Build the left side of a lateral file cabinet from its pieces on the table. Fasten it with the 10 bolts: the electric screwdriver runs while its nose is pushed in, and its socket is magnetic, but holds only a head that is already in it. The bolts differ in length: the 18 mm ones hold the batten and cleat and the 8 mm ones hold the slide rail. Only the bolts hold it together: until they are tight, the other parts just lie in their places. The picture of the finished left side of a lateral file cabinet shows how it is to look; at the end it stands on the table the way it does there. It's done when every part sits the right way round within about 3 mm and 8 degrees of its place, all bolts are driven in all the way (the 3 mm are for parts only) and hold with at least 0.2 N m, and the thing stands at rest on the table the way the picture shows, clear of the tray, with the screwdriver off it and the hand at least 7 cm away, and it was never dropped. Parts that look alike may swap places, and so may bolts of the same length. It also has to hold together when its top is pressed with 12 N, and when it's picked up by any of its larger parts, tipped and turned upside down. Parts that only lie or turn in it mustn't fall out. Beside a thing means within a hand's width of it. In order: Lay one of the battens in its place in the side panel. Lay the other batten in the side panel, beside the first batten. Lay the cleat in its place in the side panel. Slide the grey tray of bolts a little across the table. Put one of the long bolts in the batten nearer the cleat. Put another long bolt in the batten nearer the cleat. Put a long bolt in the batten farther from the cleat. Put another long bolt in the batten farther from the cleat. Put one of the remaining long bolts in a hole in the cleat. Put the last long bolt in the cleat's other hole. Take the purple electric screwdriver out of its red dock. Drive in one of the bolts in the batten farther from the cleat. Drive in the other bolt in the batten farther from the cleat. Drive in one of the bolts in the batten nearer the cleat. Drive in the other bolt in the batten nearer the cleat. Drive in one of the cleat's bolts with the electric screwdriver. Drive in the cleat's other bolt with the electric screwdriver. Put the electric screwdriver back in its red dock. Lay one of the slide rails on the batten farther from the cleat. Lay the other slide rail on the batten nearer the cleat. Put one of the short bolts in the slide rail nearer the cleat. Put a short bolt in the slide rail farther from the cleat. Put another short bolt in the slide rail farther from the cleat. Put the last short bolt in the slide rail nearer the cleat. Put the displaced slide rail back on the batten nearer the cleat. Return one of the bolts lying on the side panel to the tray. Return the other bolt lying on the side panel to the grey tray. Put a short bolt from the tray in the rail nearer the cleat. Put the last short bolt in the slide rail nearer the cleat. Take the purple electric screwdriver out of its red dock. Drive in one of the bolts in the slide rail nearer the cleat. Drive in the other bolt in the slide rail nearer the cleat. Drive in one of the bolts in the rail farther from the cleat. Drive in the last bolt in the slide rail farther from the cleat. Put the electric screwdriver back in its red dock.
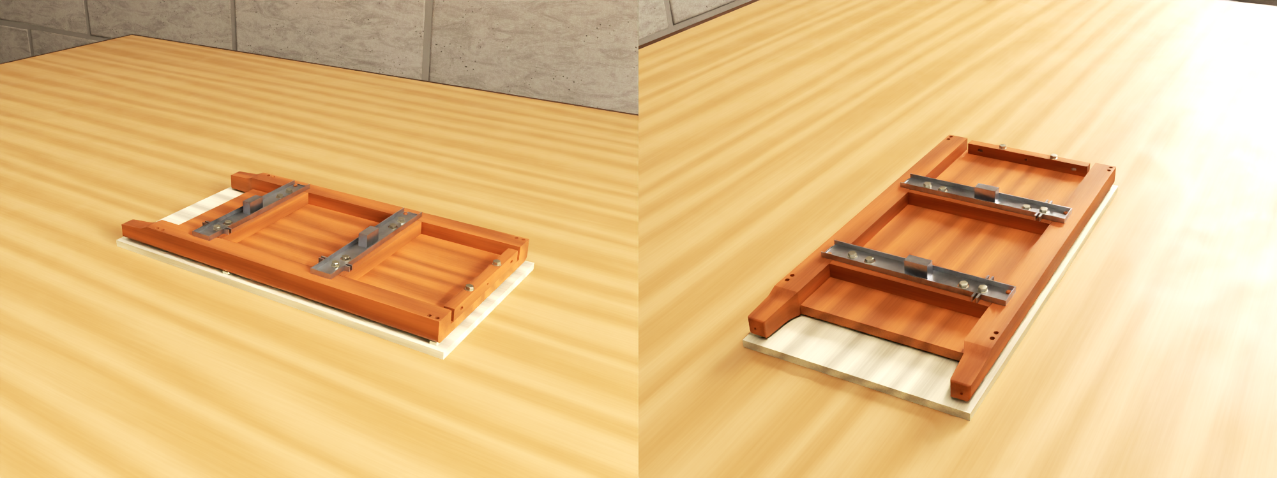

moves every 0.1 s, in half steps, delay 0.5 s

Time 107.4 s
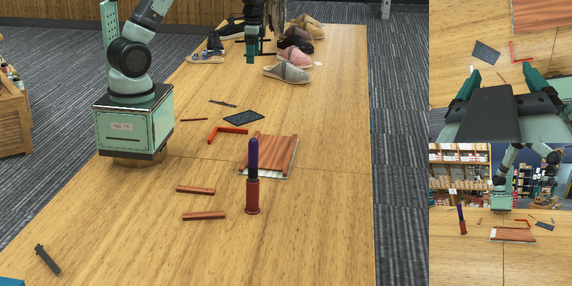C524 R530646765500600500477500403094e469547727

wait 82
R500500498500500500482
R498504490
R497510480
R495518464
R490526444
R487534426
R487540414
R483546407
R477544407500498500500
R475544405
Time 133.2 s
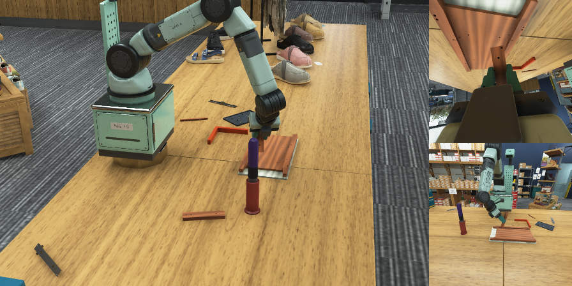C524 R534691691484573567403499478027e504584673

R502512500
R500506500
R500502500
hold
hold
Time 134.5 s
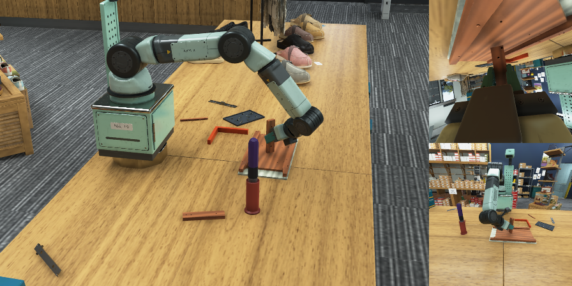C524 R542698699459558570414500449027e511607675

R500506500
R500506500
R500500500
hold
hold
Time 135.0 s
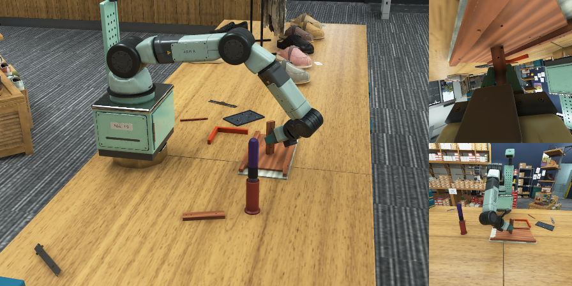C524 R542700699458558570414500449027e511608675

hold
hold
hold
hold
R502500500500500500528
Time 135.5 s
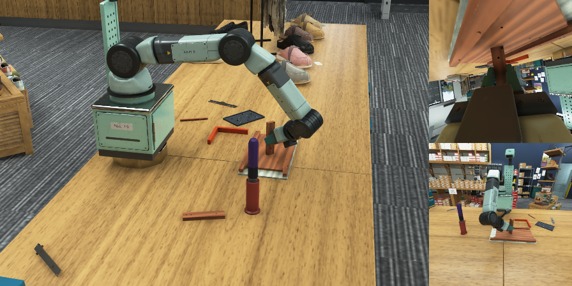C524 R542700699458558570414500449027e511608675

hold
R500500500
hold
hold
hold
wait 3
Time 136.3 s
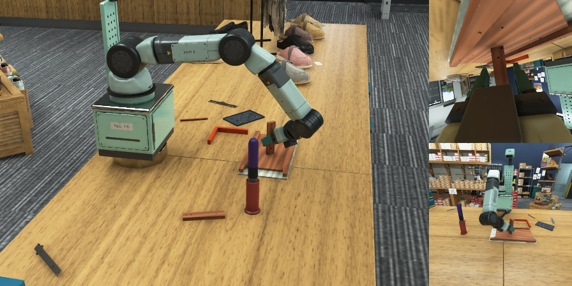C524 R542700699458558570414500449055e511608675

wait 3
R500500500498500498500
R500498500494500494500
R500494500484500491500
R500490500473500485500
R500488498461500477500
R500486498451500472500
R500488500443498470500
R498492502441498468500
R498494502441500466500
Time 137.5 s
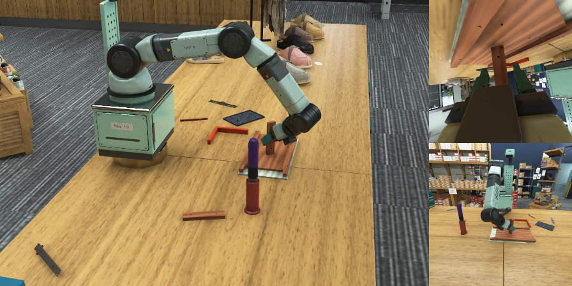C524 R542699699463568563414500450055e510599679

R498496502441500466500
R498500504441500468500
R498502504441500468500
R498502504441500466500
R498504504441500466500
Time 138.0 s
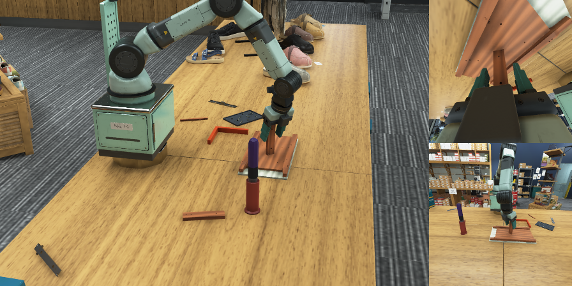C524 R542696699488597520414500449055e502574702

R498506504441500466500
R498508504441500468500
R498508508445498470500
R500508506455498474500
R500508506467500481500
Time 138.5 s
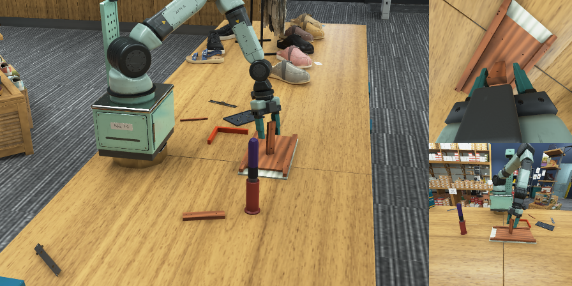C524 R541697700519592466414500449055e489576744

R500506504480500487500
R498504502488500492500
hold
hold
hold
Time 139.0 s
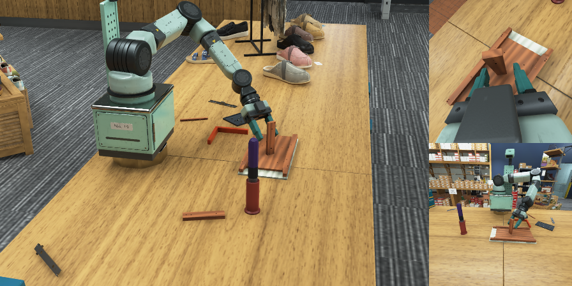C524 R540698702540562432414500449055e463616782

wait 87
R502502498
R504504496
R506504494498500500500
R506502496
hold
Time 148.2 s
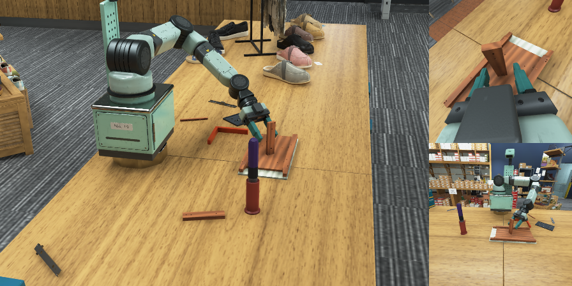C524 R540699702542557429414500449055e459623784

R502500498
R502502496500500502500
R500502498
hold
R500498500500500500460
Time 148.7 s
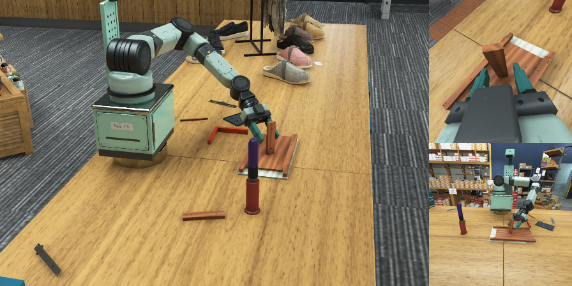C524 R541700701542556429414499449055e460625783

R500498500500500500460
R500500500500500500460
R500500500500500500463
hold
hold
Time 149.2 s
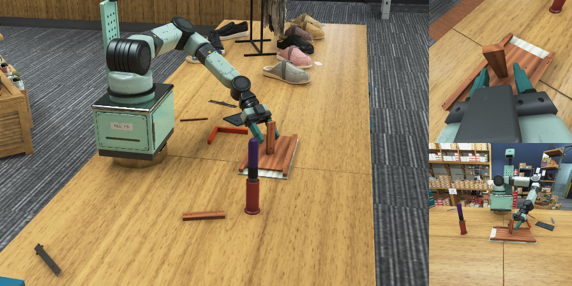C524 R541700701541557429414499449051e460624783

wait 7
R500492500
R500480500
R500464504508496504500
R500456508516490509500
R500468512529484519500
R501486516537478529500
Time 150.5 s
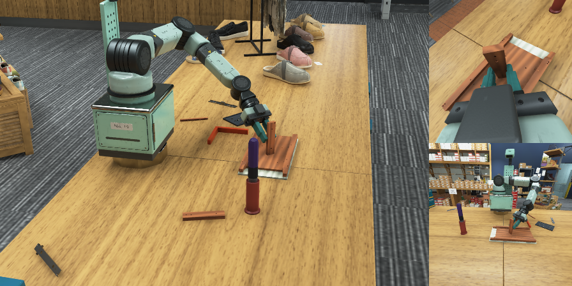C524 R541699701541557429414499449027e460624783

R501496518541474535500
R501498520545472536500
R503502520545472540500e572392315
R505502520544472545500
R505506522542470549500e558472338
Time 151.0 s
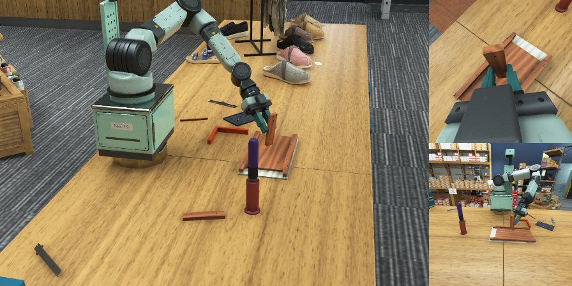C524 R541691703539575446421498439027e472591770

R505510520540470549500
R505514518538470553500
R503518520534470555500
R501522518530470557500
R503526518526472557500
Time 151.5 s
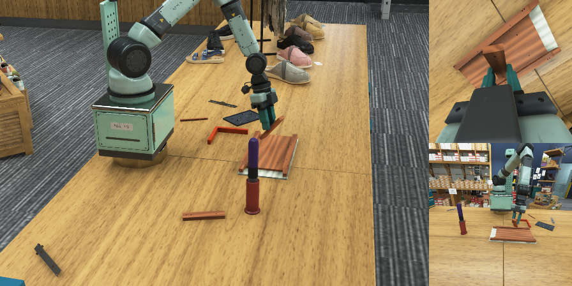C524 R542692709513598488441498420027e491566726

R502532514520476549500
R500542512513482538500
R498542506507490524500
R498532504
R500518502
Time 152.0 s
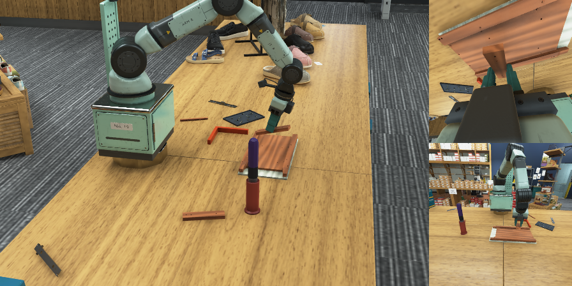C524 R544696713463592513466500406027e507585706

R500508502500500500500
R500504500
hold
hold
hold
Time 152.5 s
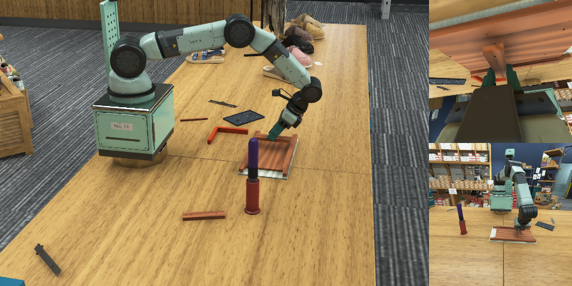C524 R544704715445582515475500403027e514604705

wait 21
R500504500500500498500
R500508500498500496500
R500510500498500496500
R500510500498500494500
R500508500
R500506500
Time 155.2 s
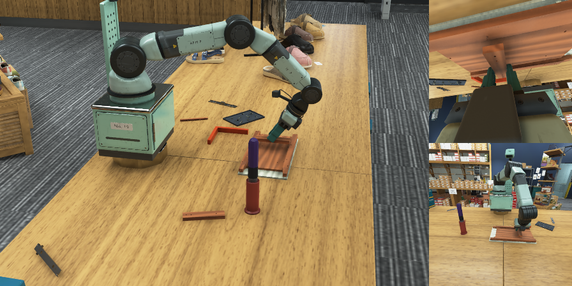C524 R544705715445582515475500403027e514604705

R500506500
R498504500
R496502502
R496500502
hold
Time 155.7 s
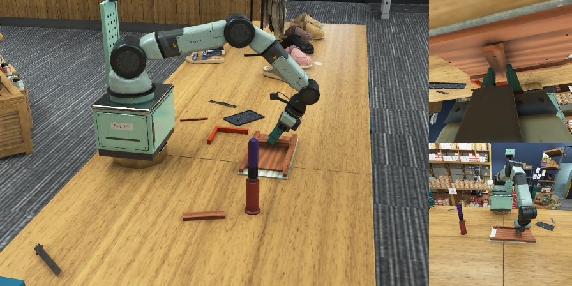C524 R544707715448584513475500403027e513603706

R498502500
R498504500502500504500
R498506500
R498506500500500504500
R498506500500500506500
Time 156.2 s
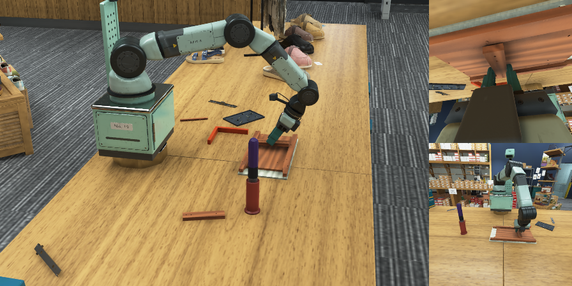C524 R543708715448585513475500403027e513603706

R500506500
R500506500502500502500
R500506500
R500504500
R500504500
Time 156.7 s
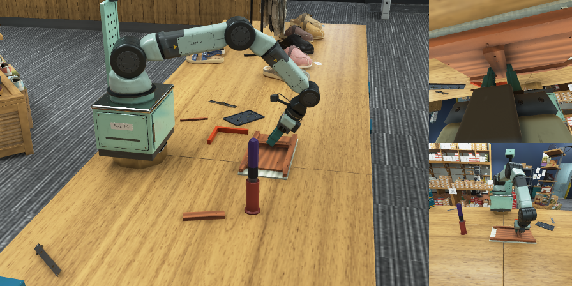C524 R543709715445583514475500403027e514607705

hold
R500502500
R500502500
R500504500
hold
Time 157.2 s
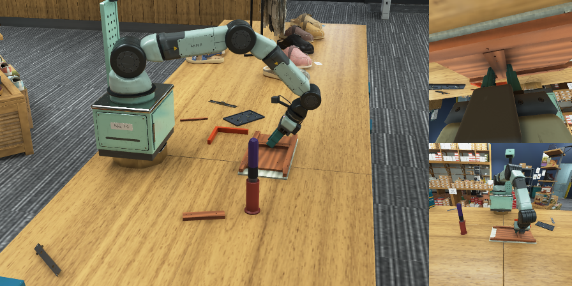C524 R543710715445582514475500403027e514608705

R500506500
hold
R500500500
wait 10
R500500500500500500515
R500500500500500500514
hold
hold
hold
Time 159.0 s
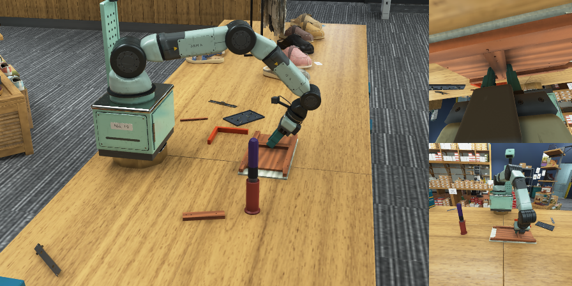C524 R543710715445582514475500403027e514609705

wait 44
R500496500
R500488500
R498478496
R492466488498498498500
R483464471498498496535
R470472445498496492500
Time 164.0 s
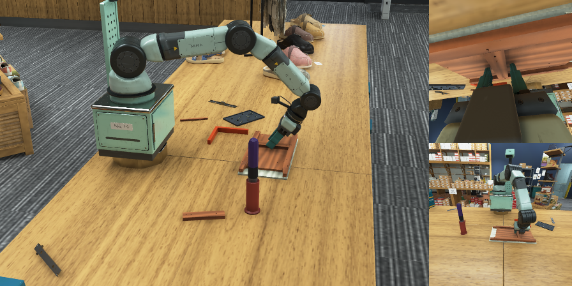C524 R543710715445582514475500403041e514608705

R455484423498494488500
R449492416498492488500
R449498416498492488500
R449500412498492486500
R449500414498492486500
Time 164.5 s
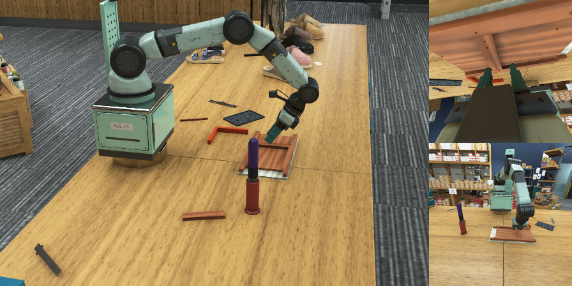C524 R540703708447584512477500403041e512596703

R449500416496492488500
R449500414496492488500
R453498418498492486500
R451498414500492486500
R451498416500492488500
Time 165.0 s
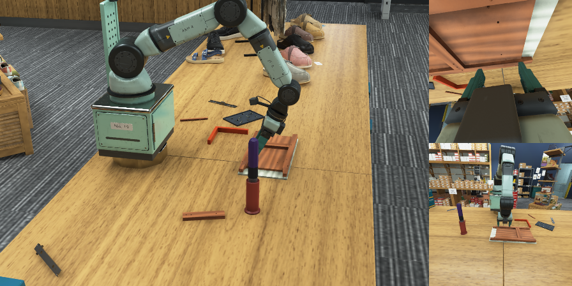C524 R526702685458591507484501401076e506581692

R451498414498494488500
R451498414498494486500
R451498416498492486500
R451498418500492486500
R453498418500492488500
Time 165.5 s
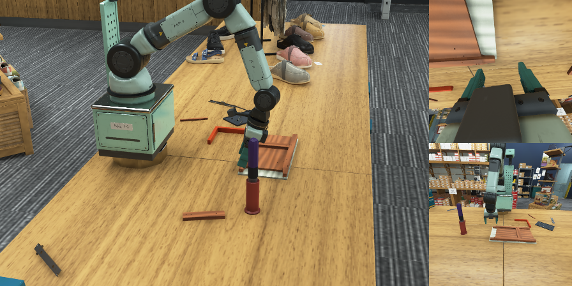C524 R512702661469595503491501400076e499573678

R453500416500492488500
R453500418500492486500
R451498418500494486500
R451498418500494486500
R453498420500494486500
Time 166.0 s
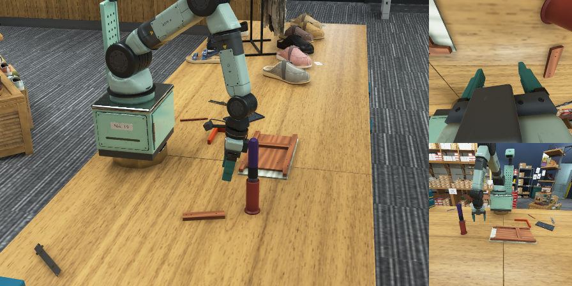C524 R499701637482598501498500400076e488568660

R457500427500494488500
R464502439500494490500
R472504455500496494500
R485508474500498496500
R496510488
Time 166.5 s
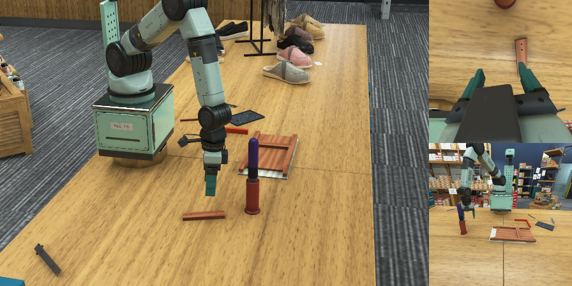C524 R486701615495600500505500400076e470567641

R498508496
R500504500
hold
hold
hold
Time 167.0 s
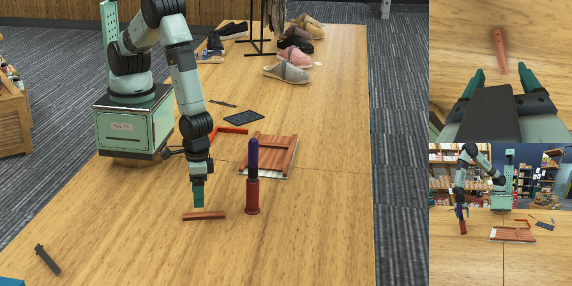C524 R480702604500600500508500400076e460570632

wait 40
R500502500500500500471
R504508500
R508516500
R514530498500502500500
R520540497500504500500
R516536497
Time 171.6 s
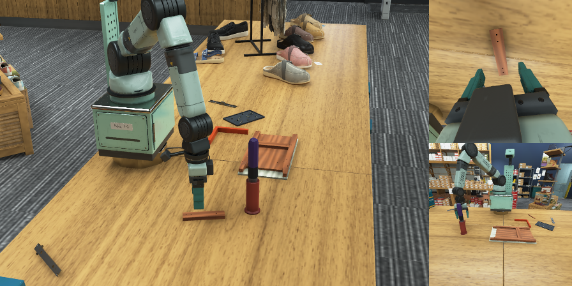C524 R480703604500600500508500400074e460570632

R508522498
R502512500
R500506500
hold
hold
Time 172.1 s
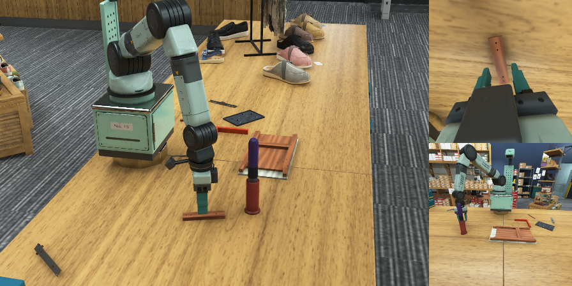C524 R484711604500600500507500400047e464577630

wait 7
R500504500
R500508500
R500510502
R500510502
R500510500
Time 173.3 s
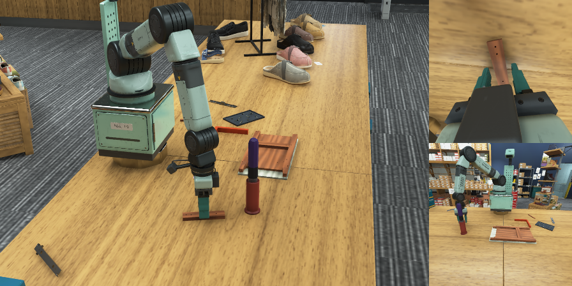C524 R484713604500600500507500400047e465579629

R500508498
R500508500
R500508500
hold
hold
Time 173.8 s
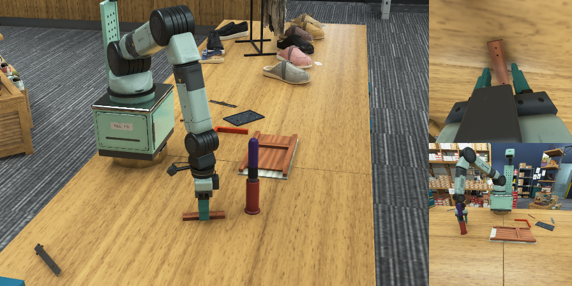C524 R484715604500600500507500400047e466581628

R500500500500500500460
R500500500500500500460
R500500500500500500460
R500500500500500500470
hold
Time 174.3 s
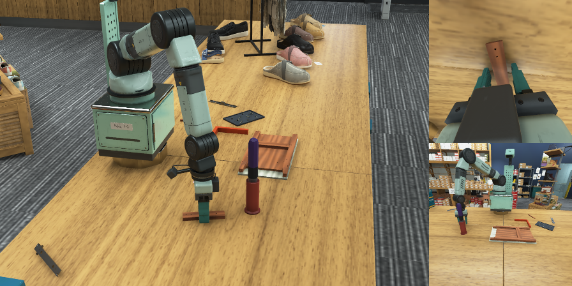C524 R484717604500600500507500400047e466582628

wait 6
R500494500
R500484500
R502470508
R505456522500502500500
R510458548500506500500
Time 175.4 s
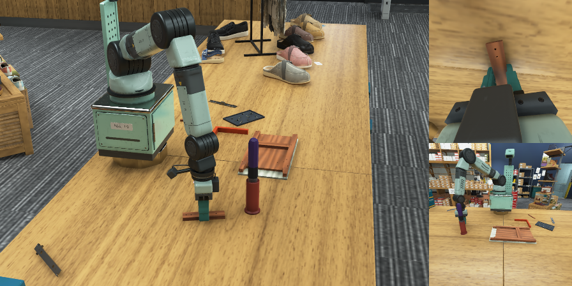C524 R484717604500600500507500400027e466582628

R519466575500508500500
R523476593502508500500
R528478601502508500500
R532482601500510502500
R537486599500510502500
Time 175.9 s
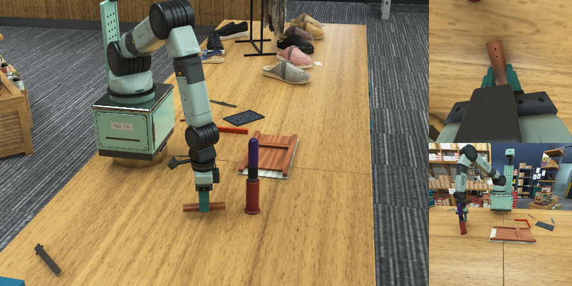C524 R485708609501600499504499400027e466574633

R543490597500510500500
R549492594502510500500
R555492592502510500500
R559492588500508500500
R563494580500508500500
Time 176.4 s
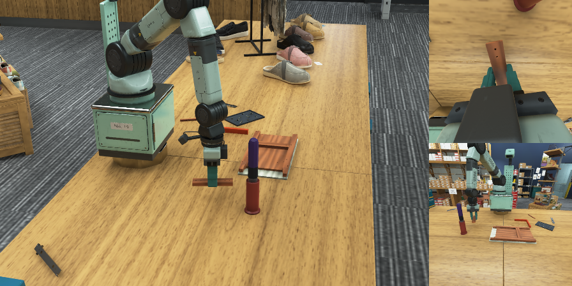C524 R493703636500600499496499400027e478565651

R571496576500510498500
R575500573500510498500
R581502573502510500500
R582506565502508500500e535524573
R582508561500508500500
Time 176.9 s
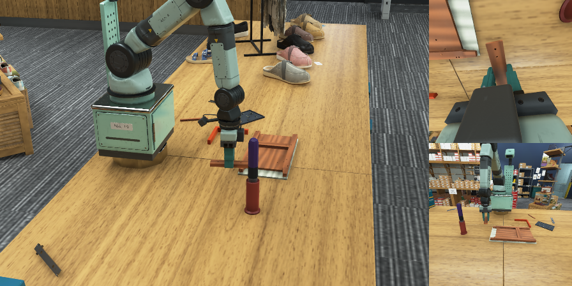C524 R508701661500600500487500401027e489563672

R572516552500508500500
R555526540500506498500
R531528523
R512524510
R502514500
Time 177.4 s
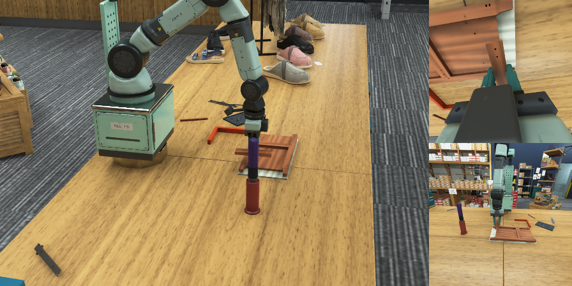C524 R530702680500600500478500402027e498569692

R500506500
R500502500
hold
hold
hold
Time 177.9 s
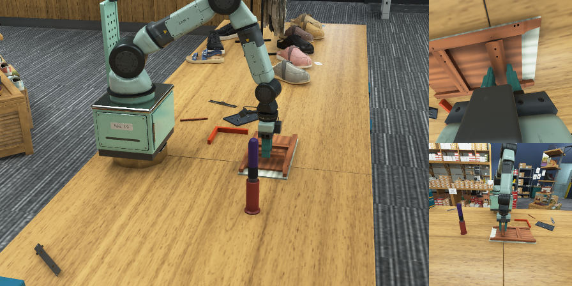C524 R538708686501600500475500403027e503576697

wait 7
R502504498498502496500
R504508498496502492500
R504510500
R500508502
hold
R498502500
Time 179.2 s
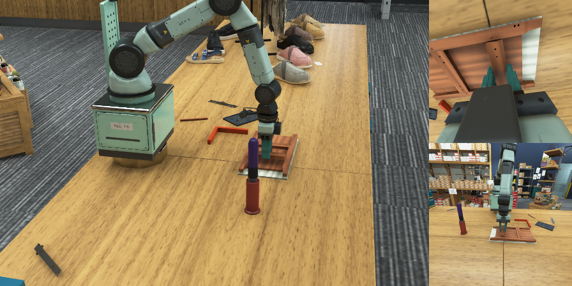C524 R538708685502600500475500403027e503576697

R496502500
R494502500
hold
R498502500
R498504500502500504500
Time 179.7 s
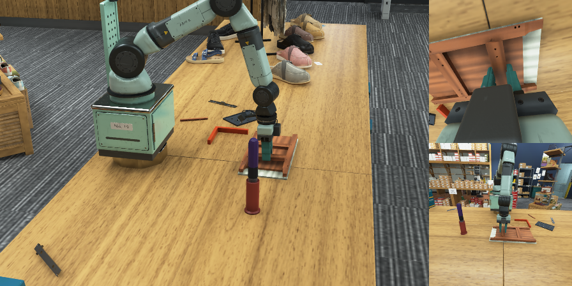C524 R538710686504600498475499403027e504577697

R498506500
R498506500500500504500
R498506500500500506500
R500508500
hold
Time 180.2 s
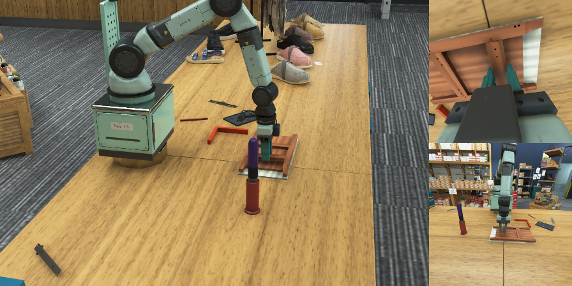C524 R538710686504600499475500403027e504577697

R500504502
hold
R500502500
R502502500
R502504500
